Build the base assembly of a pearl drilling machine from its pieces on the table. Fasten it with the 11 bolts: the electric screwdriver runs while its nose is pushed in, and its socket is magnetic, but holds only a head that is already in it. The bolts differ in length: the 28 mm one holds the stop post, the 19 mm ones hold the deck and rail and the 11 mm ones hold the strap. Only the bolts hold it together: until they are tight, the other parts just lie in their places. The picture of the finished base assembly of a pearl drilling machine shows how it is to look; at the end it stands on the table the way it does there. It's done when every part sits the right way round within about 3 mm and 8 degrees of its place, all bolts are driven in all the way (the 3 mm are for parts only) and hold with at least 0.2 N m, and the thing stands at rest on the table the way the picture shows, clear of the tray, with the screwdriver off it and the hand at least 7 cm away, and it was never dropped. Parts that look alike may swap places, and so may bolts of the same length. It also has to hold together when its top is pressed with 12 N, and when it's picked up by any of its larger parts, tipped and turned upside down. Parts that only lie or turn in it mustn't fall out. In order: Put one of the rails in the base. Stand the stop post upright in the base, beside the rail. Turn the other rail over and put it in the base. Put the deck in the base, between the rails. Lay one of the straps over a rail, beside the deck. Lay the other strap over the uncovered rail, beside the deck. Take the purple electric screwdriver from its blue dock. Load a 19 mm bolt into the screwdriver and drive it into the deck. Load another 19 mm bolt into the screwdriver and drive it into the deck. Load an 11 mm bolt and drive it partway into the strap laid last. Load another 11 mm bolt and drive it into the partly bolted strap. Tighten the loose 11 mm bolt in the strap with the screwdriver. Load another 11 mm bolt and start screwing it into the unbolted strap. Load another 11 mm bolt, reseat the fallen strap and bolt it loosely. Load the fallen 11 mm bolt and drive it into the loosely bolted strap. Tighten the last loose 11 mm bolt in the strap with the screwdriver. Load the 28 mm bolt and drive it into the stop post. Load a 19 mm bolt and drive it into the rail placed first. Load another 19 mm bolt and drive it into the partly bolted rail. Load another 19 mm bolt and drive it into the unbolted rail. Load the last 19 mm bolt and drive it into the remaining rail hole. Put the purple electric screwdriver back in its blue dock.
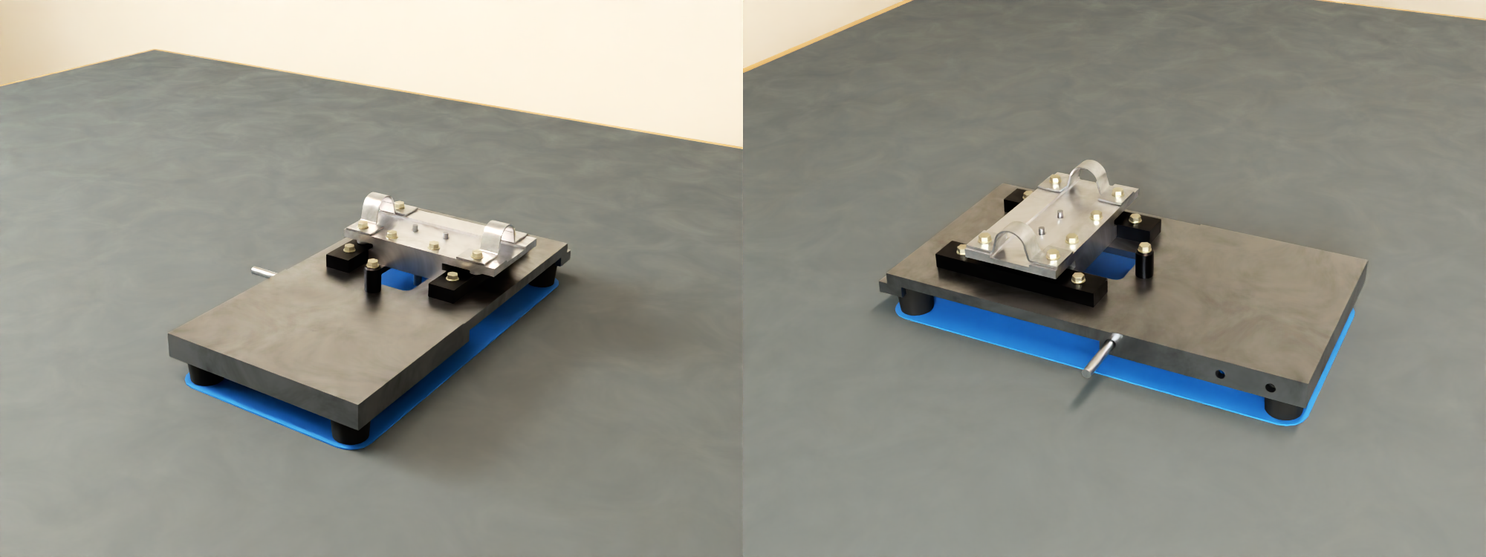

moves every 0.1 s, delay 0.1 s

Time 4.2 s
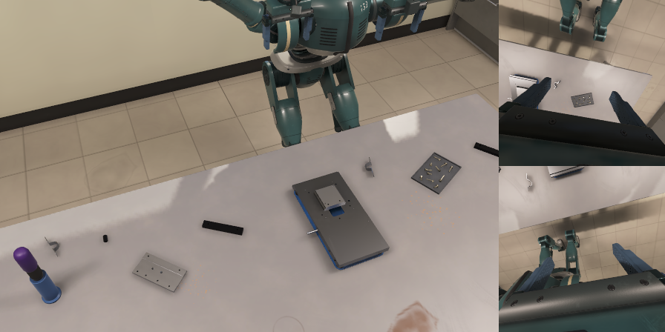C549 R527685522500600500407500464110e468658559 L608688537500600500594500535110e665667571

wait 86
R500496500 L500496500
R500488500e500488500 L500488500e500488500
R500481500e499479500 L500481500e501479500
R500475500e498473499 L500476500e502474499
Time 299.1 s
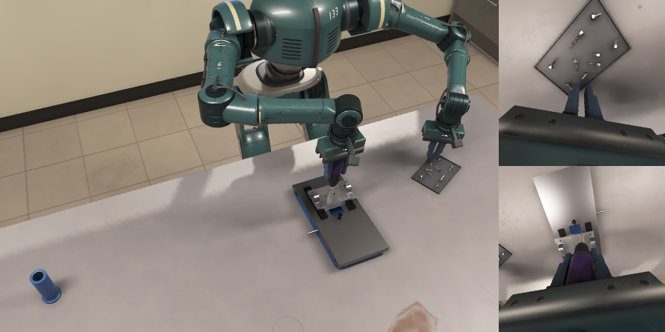C549 R556730439500600500407500464035e482678448 L647771492499600500401499517011e665709564

R500506501
hold
hold
hold
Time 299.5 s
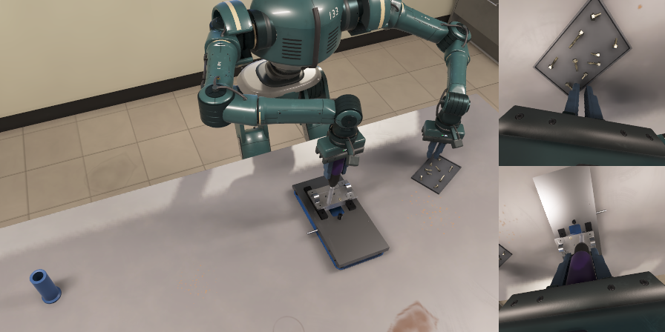C549 R556731439500600500407500464035e482678448 L647771492499600500401499517011e665709564

R500506500
hold
R500506501
hold
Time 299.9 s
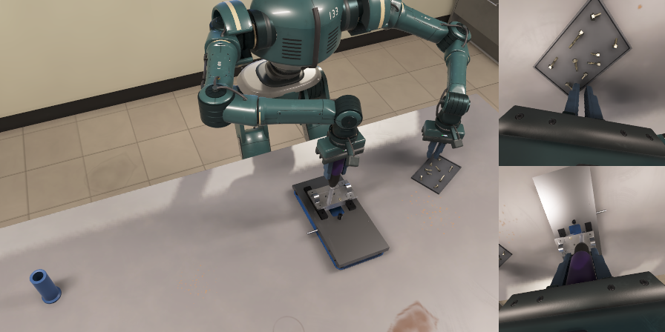C549 R556731439500600500407500464035e482678448 L647771492499600500401499517011e665709564

hold
hold
R500506500
L500500499
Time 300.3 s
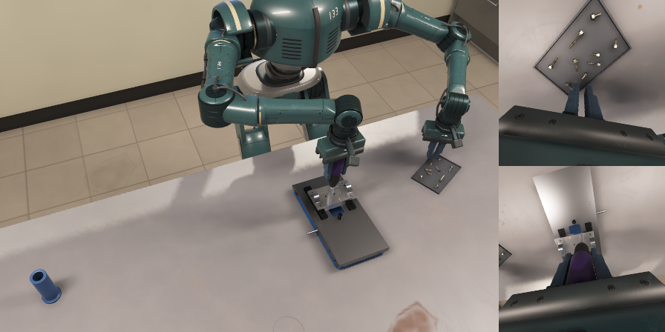C549 R556731439500600500407500463035e482678448 L647771492499600500401499517011e665709564

L500502497500501500500
L500503495500502500500
L500503494500503500500
L500503494
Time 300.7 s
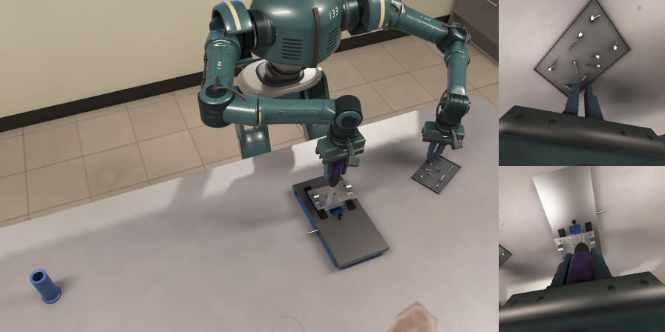C549 R556731439500600500407500464035e482678448 L647772491499600500402499518011e664710563

L500505496500501500500
L500506499
L500507500
L500506499
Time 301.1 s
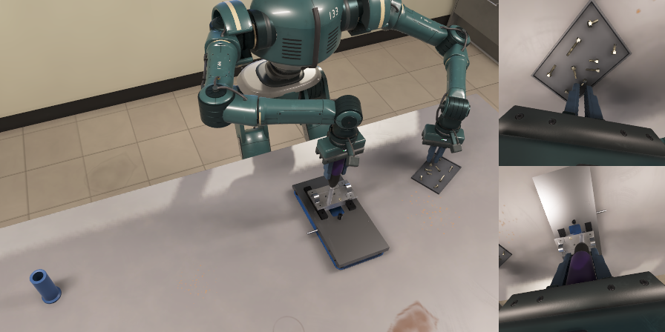C549 R556731439500600500407500464035e482678448 L647773489499600500402499520011e664711562

L500506499
L500506500
L500500500
hold
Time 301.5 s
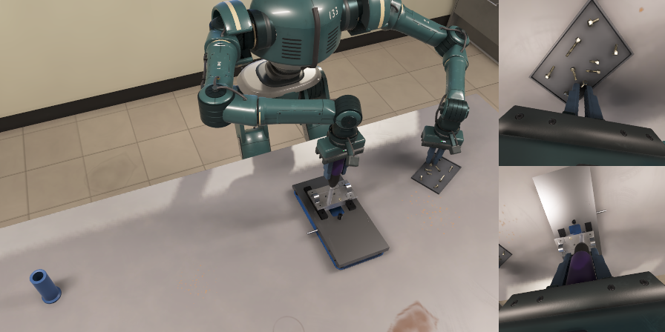C549 R556731439500600500407500464035e482678448 L647775489500600500402500520011e664711562

hold
hold
hold
hold
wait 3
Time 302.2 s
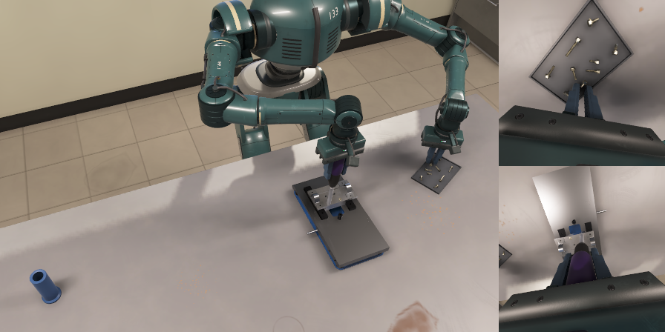C549 R556731439500600500407500464035e482678448 L647775489499600500402499520011e664711562

L500501499500500500497
hold
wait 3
L501500499
L503500498
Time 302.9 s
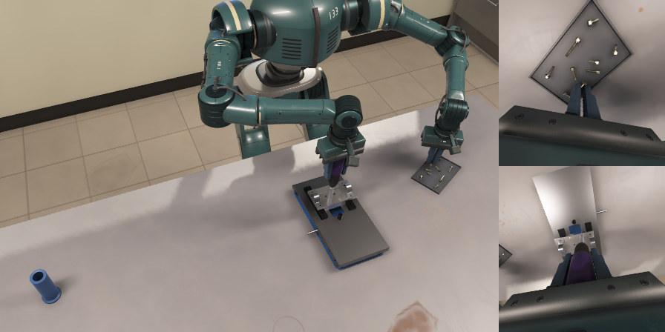C549 R556731439500600500407500464035e482678448 L646775489499600500402499520006e664711562

L503500497
L503500497
L502502498
L501504499
